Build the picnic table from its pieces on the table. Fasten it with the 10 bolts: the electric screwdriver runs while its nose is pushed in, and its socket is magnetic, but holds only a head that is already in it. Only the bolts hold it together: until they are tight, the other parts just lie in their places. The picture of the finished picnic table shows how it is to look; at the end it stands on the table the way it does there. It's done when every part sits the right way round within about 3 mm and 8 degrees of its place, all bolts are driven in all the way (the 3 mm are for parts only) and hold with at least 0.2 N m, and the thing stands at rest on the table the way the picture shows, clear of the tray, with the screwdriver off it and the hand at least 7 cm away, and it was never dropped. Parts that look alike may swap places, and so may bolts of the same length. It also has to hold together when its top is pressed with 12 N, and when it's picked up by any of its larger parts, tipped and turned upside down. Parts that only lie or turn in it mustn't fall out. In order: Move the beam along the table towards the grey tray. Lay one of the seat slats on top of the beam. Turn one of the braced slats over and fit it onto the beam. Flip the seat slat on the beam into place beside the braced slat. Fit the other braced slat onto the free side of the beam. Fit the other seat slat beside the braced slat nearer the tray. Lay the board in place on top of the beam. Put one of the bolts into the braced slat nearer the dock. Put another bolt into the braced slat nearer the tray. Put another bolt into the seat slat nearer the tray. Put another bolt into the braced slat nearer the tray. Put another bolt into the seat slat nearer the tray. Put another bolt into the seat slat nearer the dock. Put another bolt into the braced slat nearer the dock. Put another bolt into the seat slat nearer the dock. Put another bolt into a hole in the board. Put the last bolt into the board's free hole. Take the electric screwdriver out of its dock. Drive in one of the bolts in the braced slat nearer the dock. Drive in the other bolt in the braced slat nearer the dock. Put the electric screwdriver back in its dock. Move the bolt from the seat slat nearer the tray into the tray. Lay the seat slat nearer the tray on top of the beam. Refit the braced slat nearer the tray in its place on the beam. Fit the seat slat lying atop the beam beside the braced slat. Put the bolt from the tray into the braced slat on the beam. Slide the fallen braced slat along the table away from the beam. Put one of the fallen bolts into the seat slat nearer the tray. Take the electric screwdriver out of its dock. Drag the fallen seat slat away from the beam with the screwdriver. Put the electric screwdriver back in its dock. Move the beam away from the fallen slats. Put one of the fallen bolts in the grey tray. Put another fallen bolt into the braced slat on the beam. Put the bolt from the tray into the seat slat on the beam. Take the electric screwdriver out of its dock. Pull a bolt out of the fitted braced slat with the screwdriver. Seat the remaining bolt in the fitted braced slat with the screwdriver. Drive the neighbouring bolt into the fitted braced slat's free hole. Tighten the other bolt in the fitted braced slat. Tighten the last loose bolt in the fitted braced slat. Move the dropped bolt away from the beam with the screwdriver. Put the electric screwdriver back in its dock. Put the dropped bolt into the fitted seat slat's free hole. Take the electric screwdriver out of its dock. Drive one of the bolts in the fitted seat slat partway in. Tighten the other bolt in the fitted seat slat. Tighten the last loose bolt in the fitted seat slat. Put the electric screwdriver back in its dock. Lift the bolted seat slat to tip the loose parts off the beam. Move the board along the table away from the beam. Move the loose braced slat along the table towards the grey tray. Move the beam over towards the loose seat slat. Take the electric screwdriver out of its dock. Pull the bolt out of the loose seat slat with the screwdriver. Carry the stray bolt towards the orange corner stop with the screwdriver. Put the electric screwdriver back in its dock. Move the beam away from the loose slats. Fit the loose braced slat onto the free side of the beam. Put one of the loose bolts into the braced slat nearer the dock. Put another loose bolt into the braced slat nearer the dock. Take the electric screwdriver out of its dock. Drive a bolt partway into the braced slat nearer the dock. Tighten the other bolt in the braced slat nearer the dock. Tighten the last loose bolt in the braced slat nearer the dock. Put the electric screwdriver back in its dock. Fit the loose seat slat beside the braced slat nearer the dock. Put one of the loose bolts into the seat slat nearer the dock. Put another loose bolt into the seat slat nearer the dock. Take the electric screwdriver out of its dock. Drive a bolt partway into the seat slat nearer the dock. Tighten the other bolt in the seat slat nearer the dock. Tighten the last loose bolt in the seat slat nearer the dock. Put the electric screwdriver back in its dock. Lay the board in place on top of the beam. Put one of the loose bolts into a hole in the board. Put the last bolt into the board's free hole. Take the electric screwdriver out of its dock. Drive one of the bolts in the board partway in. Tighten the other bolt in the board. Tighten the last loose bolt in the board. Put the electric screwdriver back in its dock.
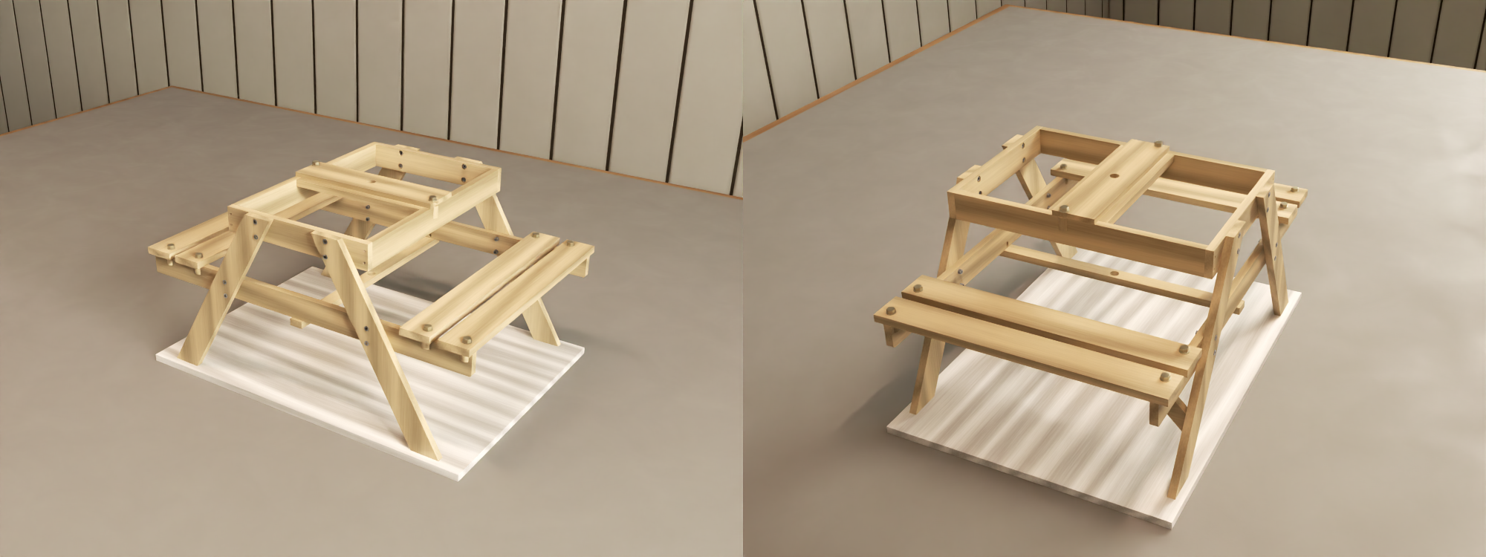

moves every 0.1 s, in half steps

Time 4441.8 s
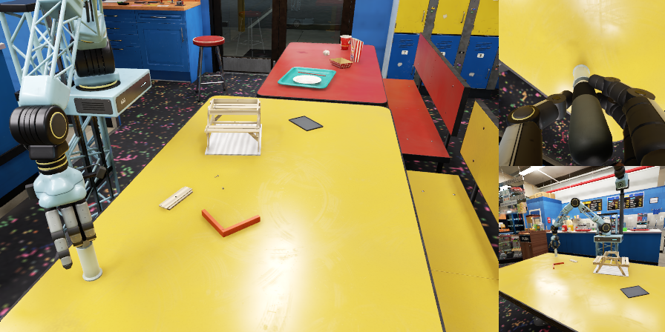C530 R393644434504600497547495412029t500476675i530519679m500528678r470594676e392498522

Rt500500499i500500499m500501499
Rt500498499i500502499m500502499
Rt500494500i500507500m500506500r500507497
Rt500488500i500516499m500510500r500516491
Rt500487501i500521499m500512500r500517491
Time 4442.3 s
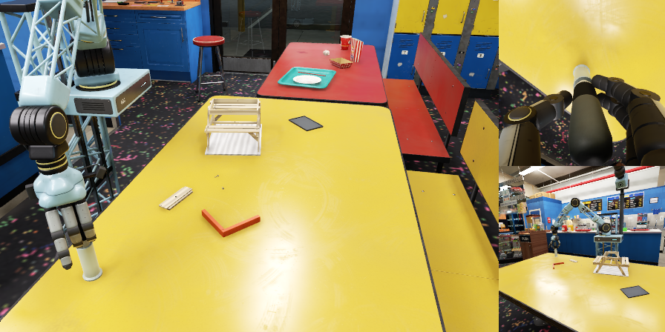C530 R393644434504600497547496412040t500471675i530526678m500534678r470601673e392498522

Rt500488501i500515500m500510501r500516490
Ri500507500m500505500r500514490
Rt500496500i500500501m500501500r500512491
R500494500m500498500
R500488500i500499500r500504496
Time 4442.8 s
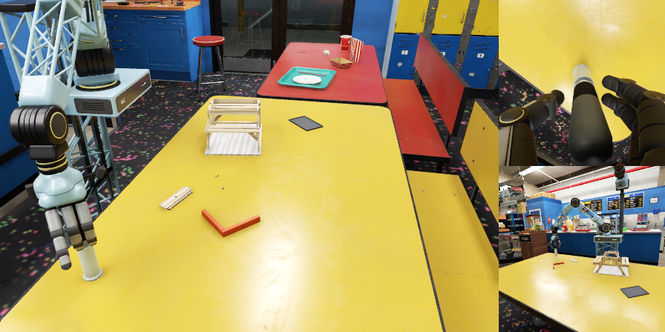C530 R393644434504600497547496412059t500460676i530539678m500542678r470623658e392498522

R500474500m500497500
R500458500r500501499
R502438501m500498500
R502426501
R502412501
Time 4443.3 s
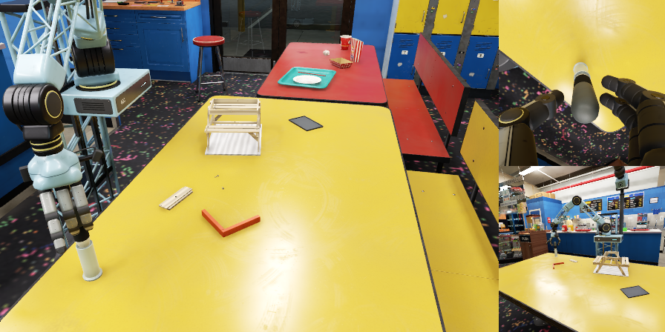C530 R393631434504600497547495412056t500459676i530538678m500539678r470625657e391491528

R502406501
R499410502
R499424502
R500444500
R500464500
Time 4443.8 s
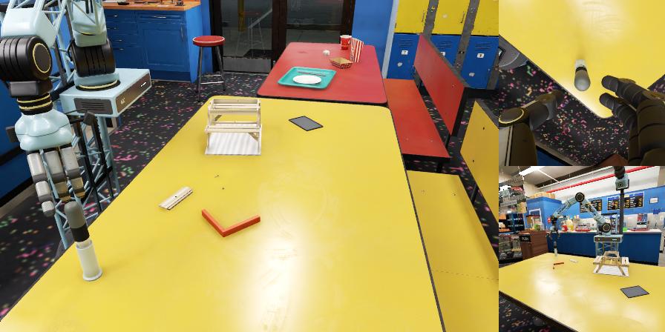C530 R393609434504600497547495412056t500459676i530539678m500539678r470625657e388483537

R500482500
hold
R501500498
hold
hold
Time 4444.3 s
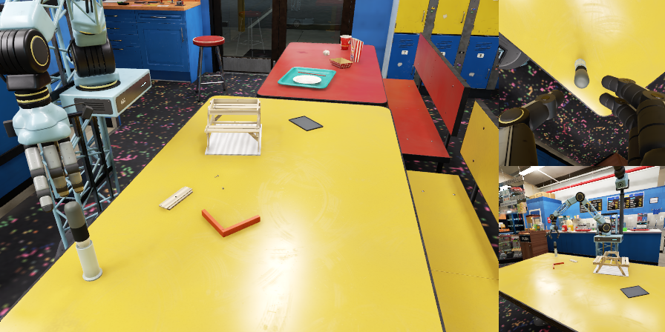C530 R393607434504600497547496412056t500459676i530539678m500539678r470625657e388483537

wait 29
Rt500497501i500505501m500502501
Rt500486504i500522503m500515503
Rt500466505i500549500m500533504
Rt500454500i500566488m500543500
Rt500461496i500554483m500537496
Ri500538479
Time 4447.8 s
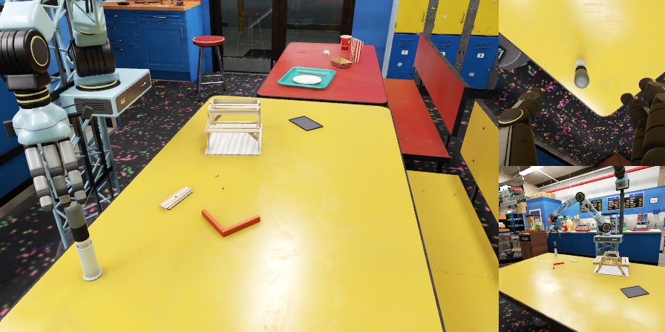C530 R393607434504600497547496412140t500418679i530604672m500581681r470625657e388483537

Ri500519487
Rt500495498i500511491
Rt500497499i500506496m500501500
hold
hold
hold
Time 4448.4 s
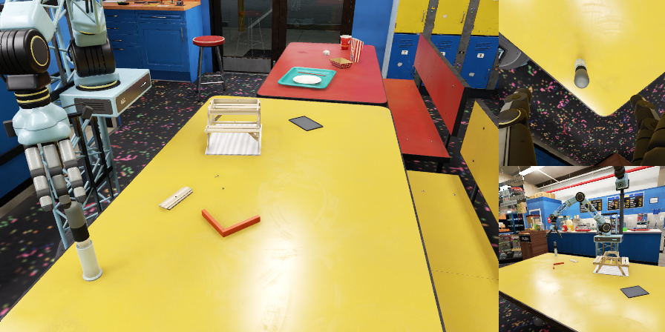C530 R393607434504600497547496412152t500407676i530625657m500590678r470625657e388483537

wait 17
R499498502t500502500m500498500
R502494508500506500500t500506500m500495500
R508488515503514499500t500509500m500492500
R517478532504526497500t500510500m500490500
R523474546504538497500t500510500m500490500
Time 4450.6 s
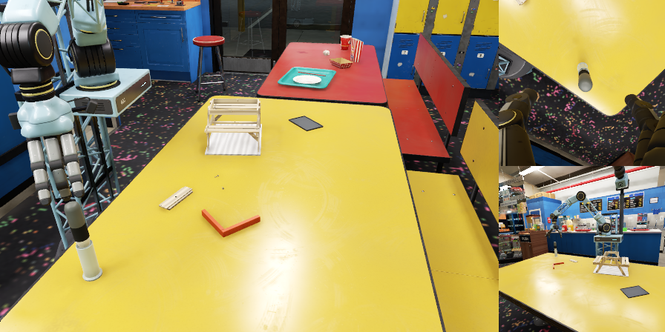C530 R396604439505600498534497406139t500417676i530625657m500580678r470625657e388481541

R529476556504548497500t500509500m500490500
R530484562506552497500t500508500m500490500
R532500563506554497500t500506500m500489500
R531512564508554498500t500506500m500489500
R530522563507556499500t500507500m500489500
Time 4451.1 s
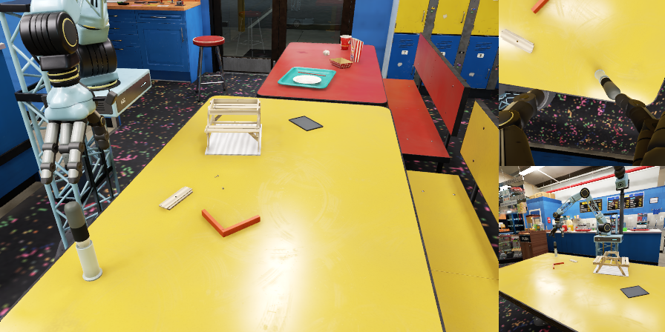C530 R404603456507600500484501401112t500428677i530625657m500564678r470625657e392475553

R530528562507556499500t500507500m500489500
R531532564507554499500t500508500m500489500
R535536566508554502500t500508500m500489500
R535540566507556504500t500509499m500489496
R533544565505556503500t500509499m500488490
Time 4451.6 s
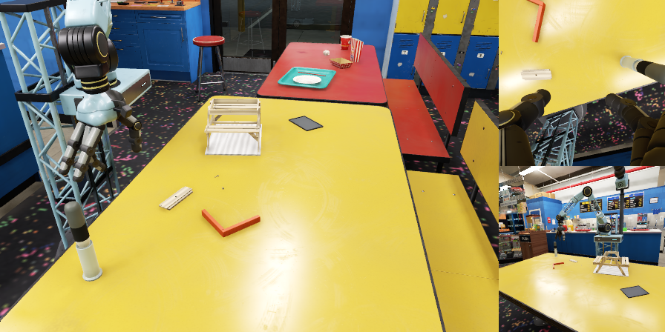C530 R413613473507600502435506424084t500439676i530625657m500546676r470625657e399473562

R531544564505556503500t500509499m500488486
R531546564505556503500t500509500m500490486
R532550563504554505500t500509499m500491491e549514526
R533552561504554505500t500510494m500491495
R535554562504554505500t500511489m500497498
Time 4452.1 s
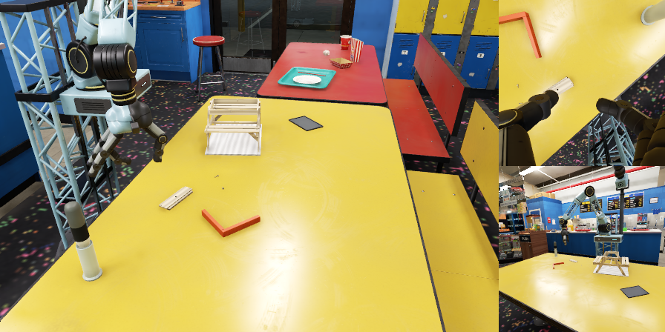C530 R422626490504600503406505468054t500453673i530625657m500530660r470625657e411476570

R531554560502552505500t500512485m500496500
R530556559502550505500t500511487m500497500
R531556557502548505500t500510492
R528560554501546507500t500508497
R526562553499544506500t500501502m500498499
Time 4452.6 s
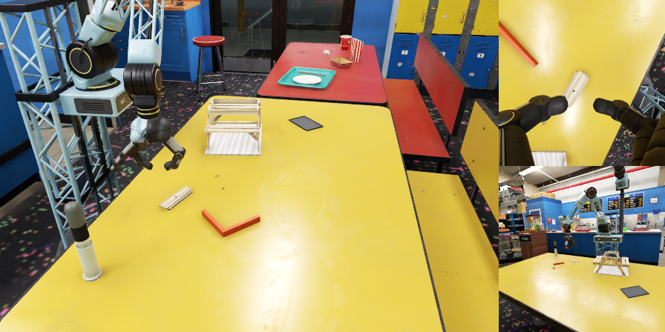C530 R429642506500600503401499514035t500469657i530625657m500527660r470625657e426483576

R525566547500538504500t500500503i500496504m500489496r500496504
R520570543500534504500t500502500i500501500m500500501r500500499
R519574540498532504500m500503501r500501499
R519574537498530504500i500501499r500502498
R513566532498526504500t500502499i500501499
